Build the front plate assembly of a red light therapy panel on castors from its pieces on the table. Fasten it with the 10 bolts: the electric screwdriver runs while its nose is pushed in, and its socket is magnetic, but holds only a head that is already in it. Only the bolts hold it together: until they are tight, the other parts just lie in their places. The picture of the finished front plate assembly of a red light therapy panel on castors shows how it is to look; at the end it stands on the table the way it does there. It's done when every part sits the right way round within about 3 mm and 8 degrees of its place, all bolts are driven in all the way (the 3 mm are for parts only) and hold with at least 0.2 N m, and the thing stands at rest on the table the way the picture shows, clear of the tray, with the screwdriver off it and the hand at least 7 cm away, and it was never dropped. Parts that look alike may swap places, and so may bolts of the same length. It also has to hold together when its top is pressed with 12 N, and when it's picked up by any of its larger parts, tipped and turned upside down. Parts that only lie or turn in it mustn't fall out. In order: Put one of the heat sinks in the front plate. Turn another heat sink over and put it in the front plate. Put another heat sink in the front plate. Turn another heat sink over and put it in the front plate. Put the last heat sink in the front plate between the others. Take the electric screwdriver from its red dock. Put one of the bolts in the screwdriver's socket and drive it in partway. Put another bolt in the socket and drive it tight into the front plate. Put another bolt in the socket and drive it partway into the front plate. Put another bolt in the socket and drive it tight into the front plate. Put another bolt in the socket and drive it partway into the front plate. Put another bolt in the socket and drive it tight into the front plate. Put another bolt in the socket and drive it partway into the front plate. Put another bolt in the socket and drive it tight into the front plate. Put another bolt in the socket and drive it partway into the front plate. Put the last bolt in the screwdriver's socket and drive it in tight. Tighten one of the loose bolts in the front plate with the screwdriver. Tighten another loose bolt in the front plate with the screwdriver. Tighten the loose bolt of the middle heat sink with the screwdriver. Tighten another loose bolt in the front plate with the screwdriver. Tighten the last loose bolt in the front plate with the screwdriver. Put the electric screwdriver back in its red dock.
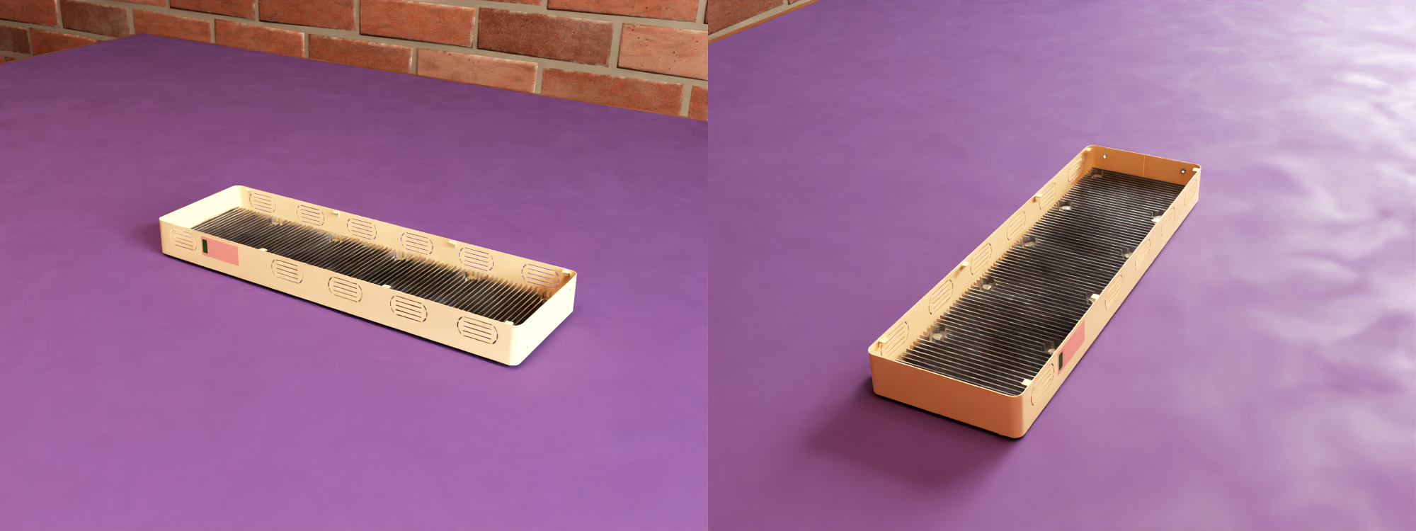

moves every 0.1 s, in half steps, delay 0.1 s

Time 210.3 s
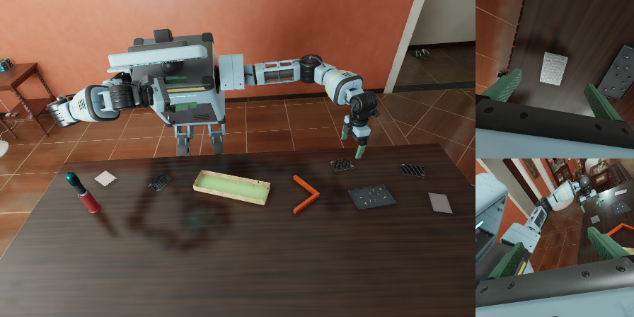C544 R451618455588524541536523410110e334629458 L603697461500600500520500402110e569641530

R436558494431464515500
R431556493434462517500
R427548492437462519500
R424542490442462523500
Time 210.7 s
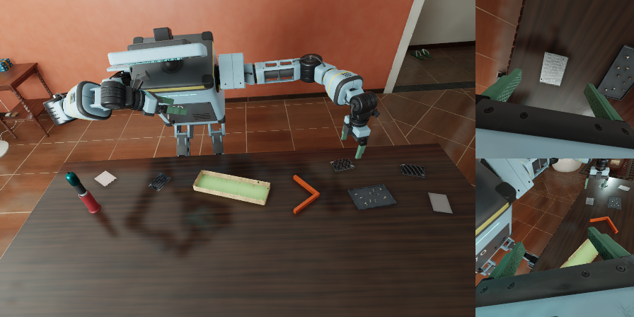C544 R437630454572555541559481422110e330627460 L603697461500600500520500402110e569640530

R422534489448464525500
R422528489453464528500e486470517
R425520488459466530500
R428512488463470528500
